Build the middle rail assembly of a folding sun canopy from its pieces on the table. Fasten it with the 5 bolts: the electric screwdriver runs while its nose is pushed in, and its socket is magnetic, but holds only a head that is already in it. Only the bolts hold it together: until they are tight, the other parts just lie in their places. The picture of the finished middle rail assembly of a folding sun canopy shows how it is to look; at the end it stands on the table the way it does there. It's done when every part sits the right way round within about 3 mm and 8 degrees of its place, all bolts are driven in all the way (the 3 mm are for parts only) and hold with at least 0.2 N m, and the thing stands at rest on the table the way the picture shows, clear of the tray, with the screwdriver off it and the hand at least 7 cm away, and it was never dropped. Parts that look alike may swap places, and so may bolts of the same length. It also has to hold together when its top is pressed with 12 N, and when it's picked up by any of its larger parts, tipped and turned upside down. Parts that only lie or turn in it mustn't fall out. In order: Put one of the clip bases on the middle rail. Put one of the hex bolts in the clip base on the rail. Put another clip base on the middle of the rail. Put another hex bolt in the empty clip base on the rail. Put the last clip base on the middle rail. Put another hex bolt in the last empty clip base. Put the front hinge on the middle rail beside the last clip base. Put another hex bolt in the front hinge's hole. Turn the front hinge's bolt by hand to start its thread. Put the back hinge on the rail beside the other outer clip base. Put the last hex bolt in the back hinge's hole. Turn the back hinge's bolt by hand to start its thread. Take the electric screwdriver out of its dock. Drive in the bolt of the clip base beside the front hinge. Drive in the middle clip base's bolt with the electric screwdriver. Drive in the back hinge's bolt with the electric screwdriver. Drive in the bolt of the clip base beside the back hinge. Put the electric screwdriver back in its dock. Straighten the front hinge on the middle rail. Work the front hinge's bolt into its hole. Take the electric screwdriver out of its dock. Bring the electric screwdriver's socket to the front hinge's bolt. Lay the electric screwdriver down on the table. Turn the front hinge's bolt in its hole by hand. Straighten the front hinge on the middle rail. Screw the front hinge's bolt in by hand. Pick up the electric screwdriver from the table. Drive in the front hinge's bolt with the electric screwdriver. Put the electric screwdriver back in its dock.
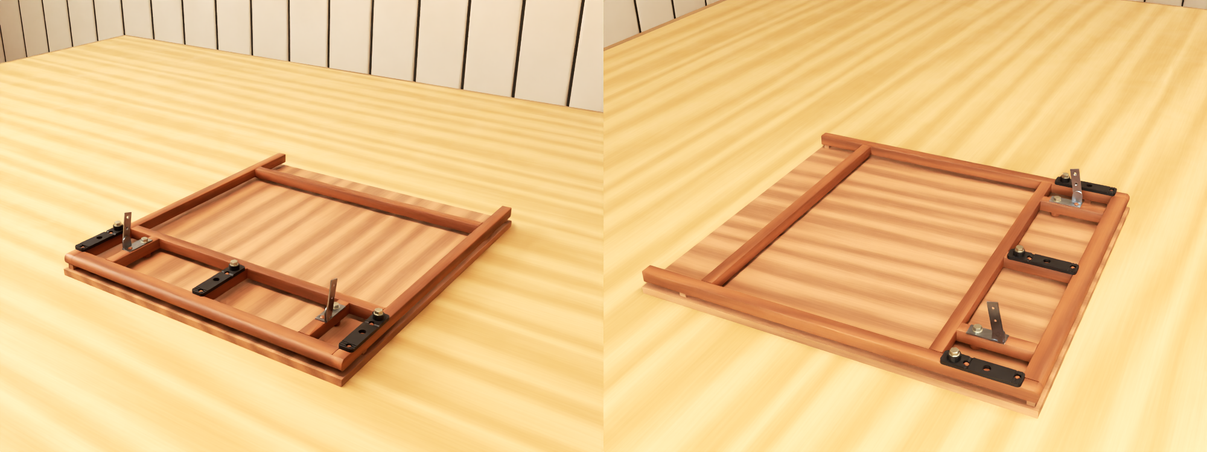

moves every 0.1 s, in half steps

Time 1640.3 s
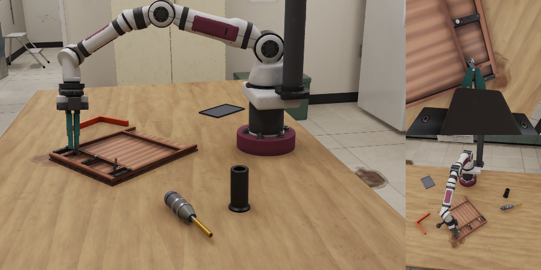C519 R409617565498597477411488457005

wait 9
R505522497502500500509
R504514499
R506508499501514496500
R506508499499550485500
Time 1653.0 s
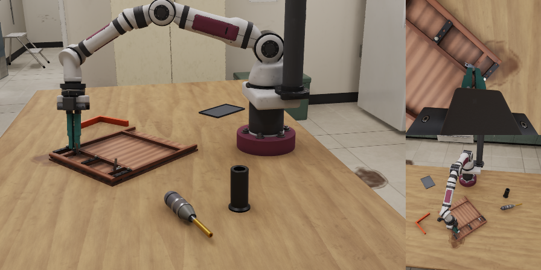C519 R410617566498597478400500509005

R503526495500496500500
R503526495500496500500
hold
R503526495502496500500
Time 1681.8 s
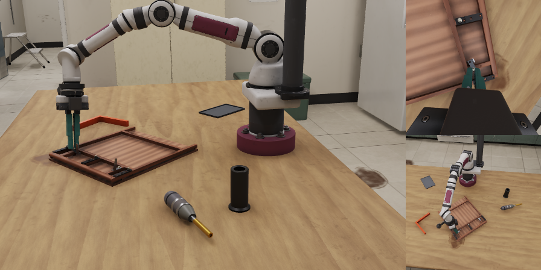C519 R409617565497597478413487452005

R505526495500496500500
R505526495500496500500
R505526495500494500500
hold
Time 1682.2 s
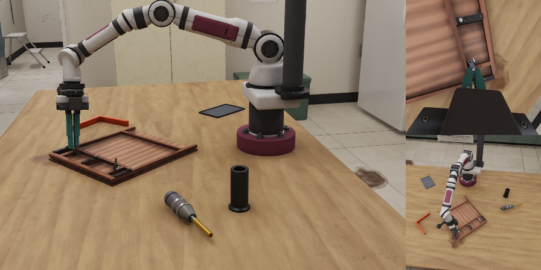C519 R409617565497597477414486451005

R505526495502496498500
R505526495502496498500
hold
R505526495500496500500
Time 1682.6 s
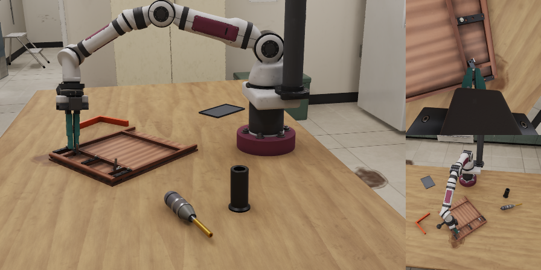C519 R409617565497597478415486449005

R505526495500494500500
hold
hold
R505526495502496500500
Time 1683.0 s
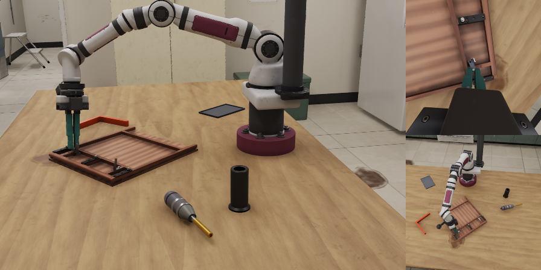C519 R409617565497597477416485448005

hold
R505526495502496498500
hold
hold
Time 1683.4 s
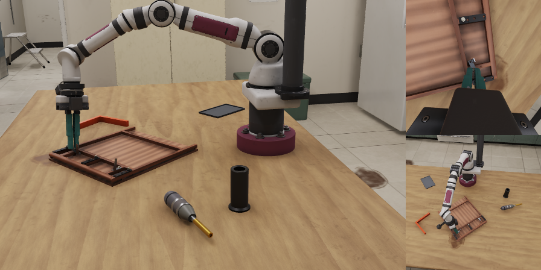C519 R409617565497597478417486447005

hold
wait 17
R505526495500498500500
R505526495500496500500
hold
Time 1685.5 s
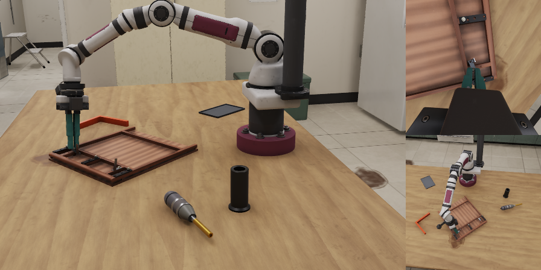C519 R409617565497597477417485446005

hold
R505528497502496498500
R505528497502494498500
hold
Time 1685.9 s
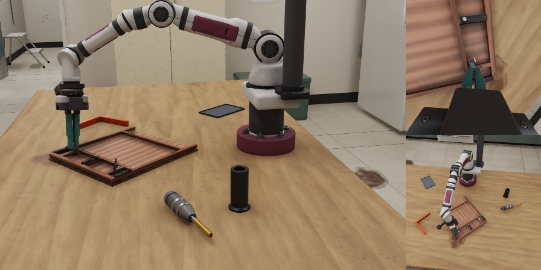C519 R409617565498597477418485445005

R505528497502496500500
R505528497502496500500
R505528497502494500500
hold
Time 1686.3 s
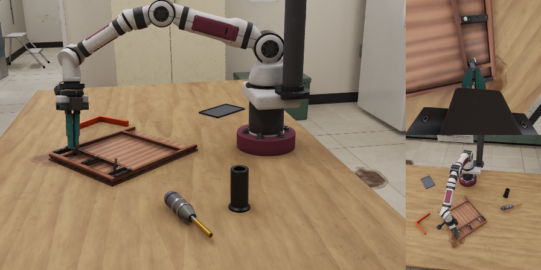C519 R408617565497597477419484443005

hold
R505526497502496498500
hold
R505526497500494500500
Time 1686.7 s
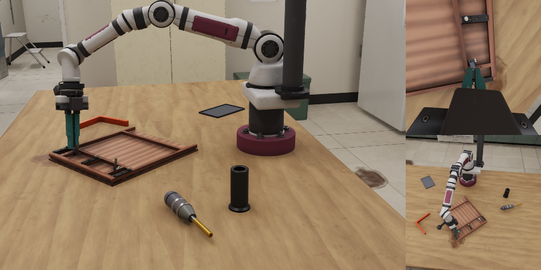C519 R408617565497597477420485442005

hold
R505528497502496500500
R505528495502496498500
hold
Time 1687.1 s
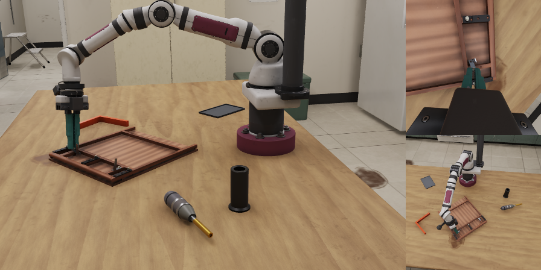C519 R408617565497597477421484441005

R505528495502496500500
hold
hold
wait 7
R505528495500498498500
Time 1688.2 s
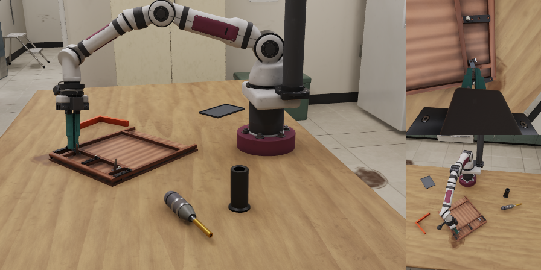C519 R408617565497597477422484440005

hold
hold
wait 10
R505528497502496498500
R505528495
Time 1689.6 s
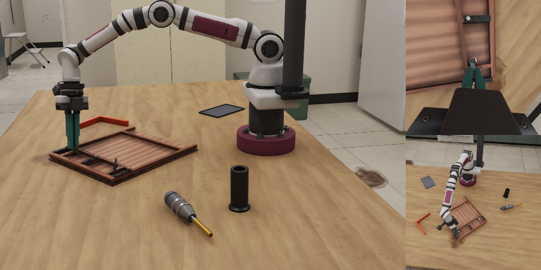C519 R408617565498597477422484439005

R505528495502496500500
R505528495500496500500
R505528497500496500500
R505526497502496498500
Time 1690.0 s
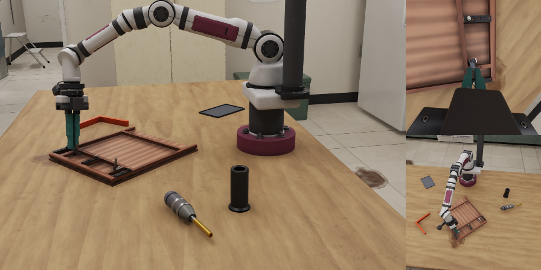C519 R408617565497597477423483438005

R505526497502494498500
hold
R505526497500496500500
R505526497502496500500
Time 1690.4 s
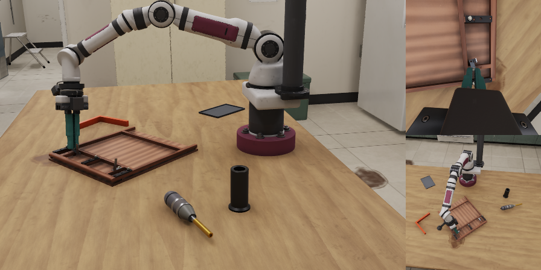C519 R408617565497597477424483437005

R505526497502496500500
hold
R505526497500496500500
R507526497502494500500
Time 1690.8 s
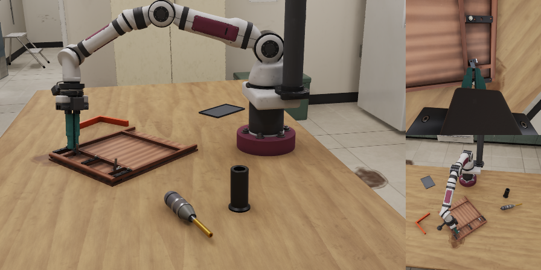C519 R408617565497597477426482436005

hold
R505526497502496498500
R505526497500496498500
R505526497500496498500
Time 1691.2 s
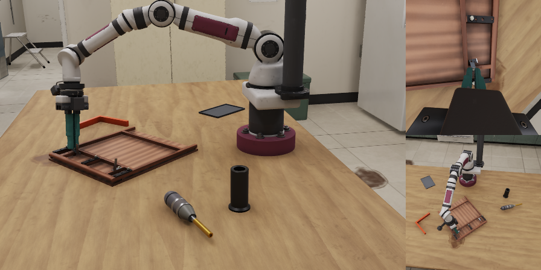C519 R408617565497597477427482434005

R505526497502496498500
R505526495502496498500
hold
hold
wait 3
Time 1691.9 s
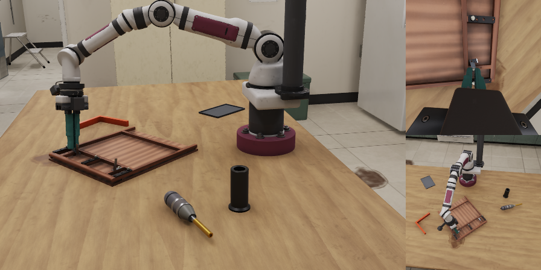C519 R408617565497598478428483433005

hold
hold
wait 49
R505526497500500498509
R505520497
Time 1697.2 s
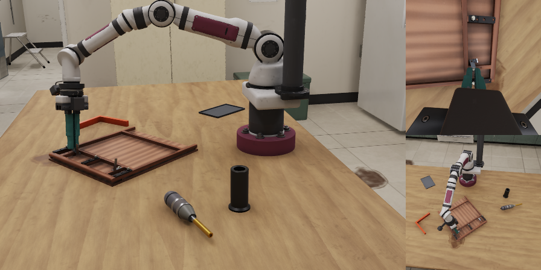C519 R408617565497598478428483433005

R506512499
R506510499499518494500
R508508500499546487500
R508510500499548485500
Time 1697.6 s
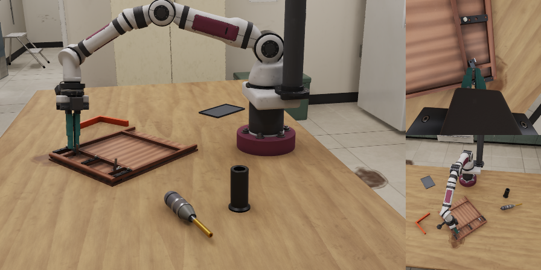C519 R409617565497597478416485448006

R506510499500526492500
hold
hold
hold
R506508499500500498490
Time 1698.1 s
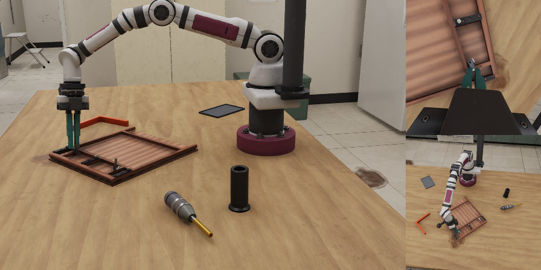C519 R409617565497597477412486454005

hold
hold
hold
R506510499
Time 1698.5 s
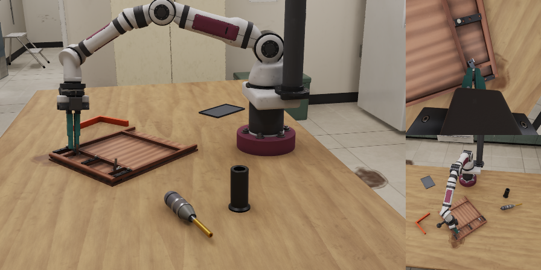C519 R409617565496597477412486454005

R504512499
R505514497
R505518497
R507520497
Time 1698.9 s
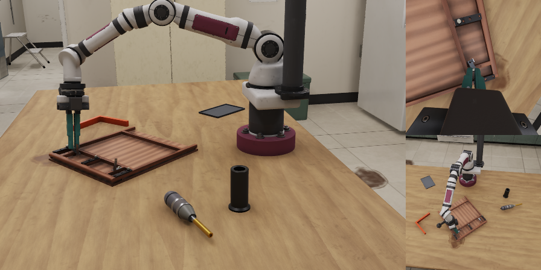C519 R409617565497597478412486454005

R505524495
R505526495
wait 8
R505528495500498498500
hold
R505528495500496498500
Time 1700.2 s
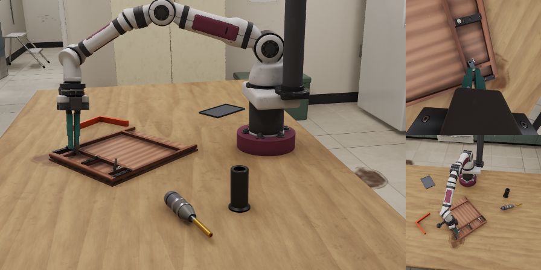C519 R409617565497597477412486454005

hold
R505528495500496498500
hold
R505528495502496498500
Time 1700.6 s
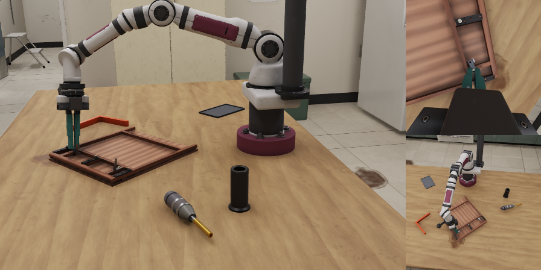C519 R409617565497597477413486453005

hold
R503528495500496498500
R503528495500496500500
hold
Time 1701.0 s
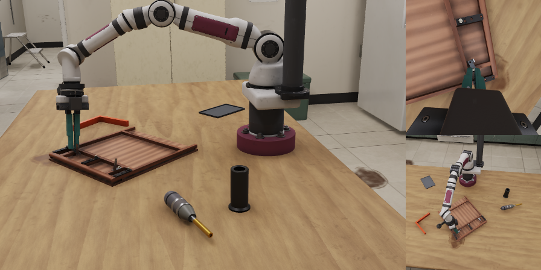C519 R409617565497597477414486451005

R505528495500496500500
hold
R505528495502496498500
R505528495502496498500
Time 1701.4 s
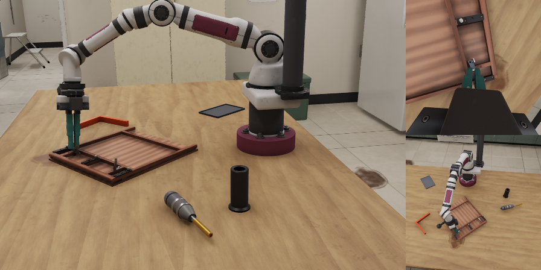C519 R409617565497597477414486450005

hold
R505528495500496498500
hold
R505528495500496500500
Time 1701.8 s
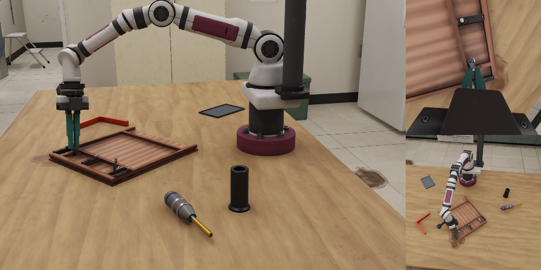C519 R409617565497597477415486449005

R505528495502494500500
hold
hold
R505528495500496498500
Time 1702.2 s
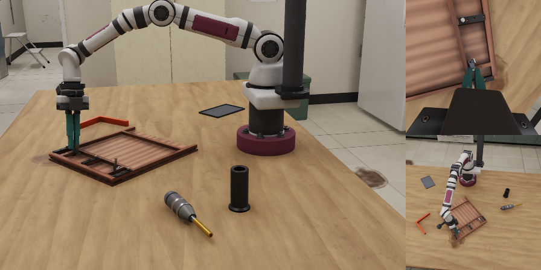C519 R409617565497597478416485448005

hold
R507528495500496500500
R507528495502494500500
hold
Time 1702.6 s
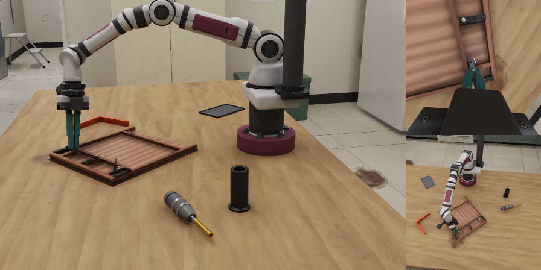C519 R409617565496597477417484446005

hold
R505528495500496498500
hold
R505528495502494498500
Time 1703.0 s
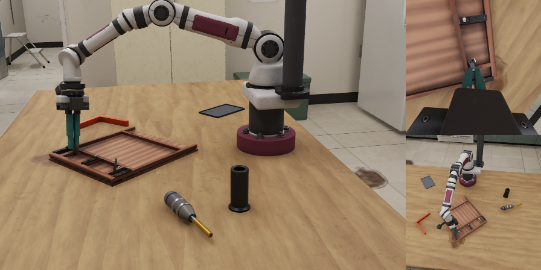C519 R409617565497597477418485445005

hold
hold
R505528495500496498500
hold
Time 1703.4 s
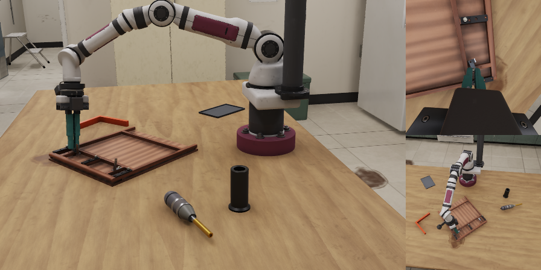C519 R409617565497597478419485444005

R505528495500496500500
R505528495502494500500
hold
hold
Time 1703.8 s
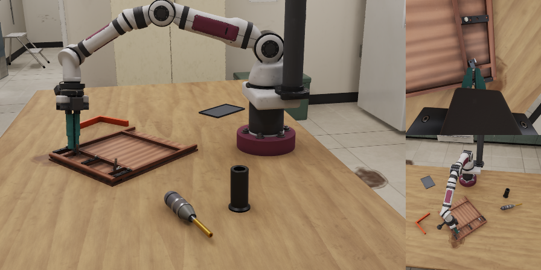C519 R409617565497597478420484442005

R507528495500496498500
hold
R505528495500496498500
R507528495502494498500
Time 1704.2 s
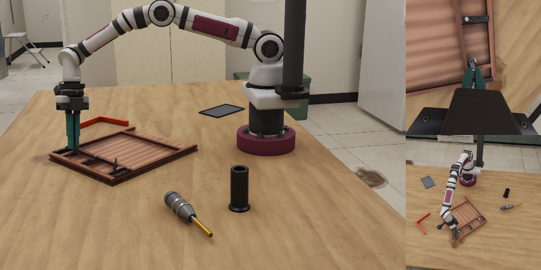C519 R409617565497597477420484442005

hold
R505526495500496500500
R505526497500496500500
hold
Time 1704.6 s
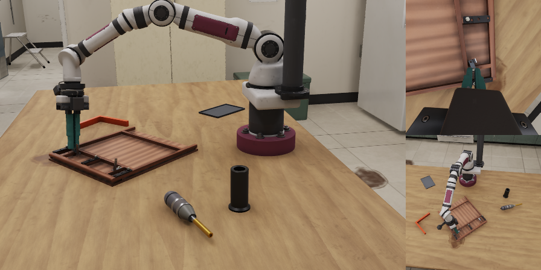C519 R409617565497597477422483440005

R505528497502496498500
R505528497502494498500
hold
hold
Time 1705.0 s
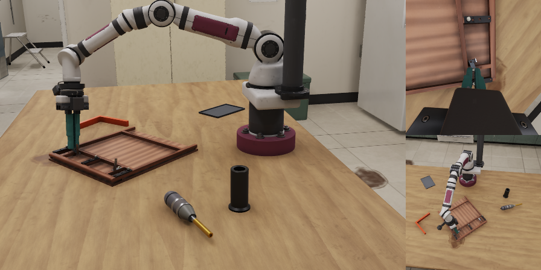C519 R409617565497597477423484439005

hold
R505526497502496500500
R505526495502494500500
hold
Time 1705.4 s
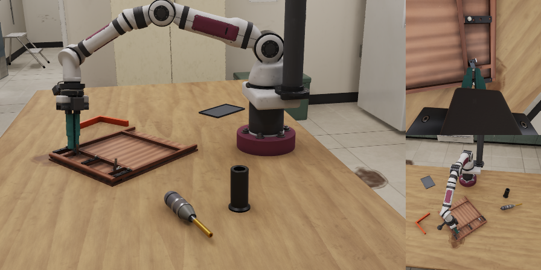C519 R409617565497597478424483437005

R505526495500496498500
R507526495500496498500
hold
R507528495500496498500
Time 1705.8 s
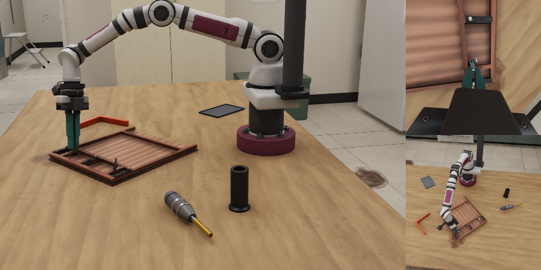C519 R409617565497597477424483437005

R507528495500494498500
hold
R505528495502496498500
R505528495502496498500
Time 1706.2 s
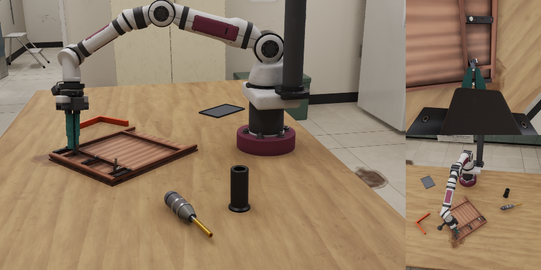C519 R409617565497597478426483435005

hold
R507528495500496500500
hold
R507528495500496498500
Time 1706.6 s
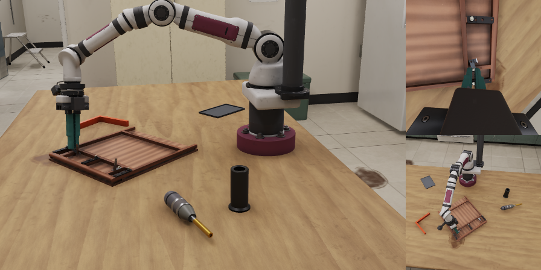C519 R409617565497597477427482435005

R505528495502494498500
hold
hold
R505528495500496498500
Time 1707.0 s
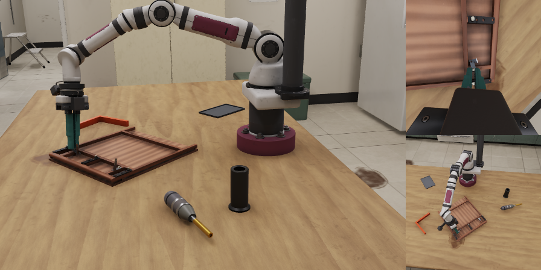C519 R409617565497597478428482433005

hold
R505526495500496500500
hold
R505526495502496498500
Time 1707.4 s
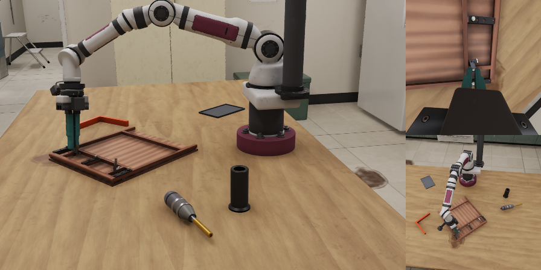C519 R409617565497597477429482432005

R505528495502494498500
hold
R505528495500496500500
R505528495500496500500
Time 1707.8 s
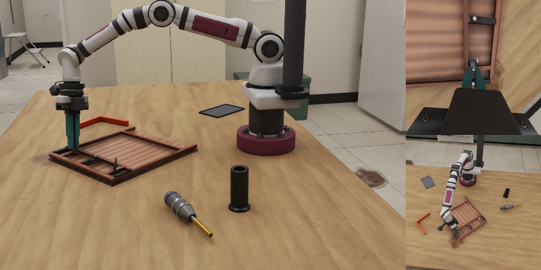C519 R409617565497597477430482431005

hold
hold
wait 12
R505526495500498498509
R505516497
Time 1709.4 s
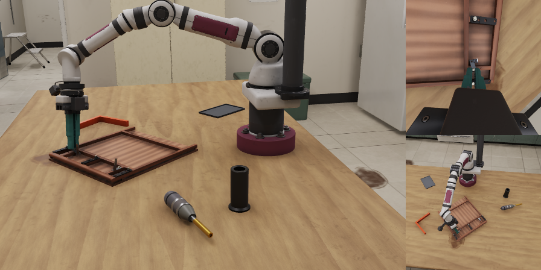C519 R408617565497597477431482430005

R506510499501504496500
R508508500500530492500
R508508500499550487500
R508510500501538488509
